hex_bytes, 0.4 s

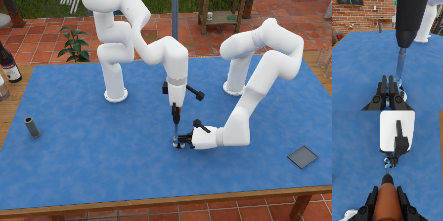R 45 826 837, 1 100 0, -22 0 -98, 38. L 80 986 802, -93 31 21, 22 0 98, 5. Camera 1045, 0 71 70, 100 0 0

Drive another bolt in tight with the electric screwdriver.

7D1949785800800800AFD85683A7CE800800800EA3
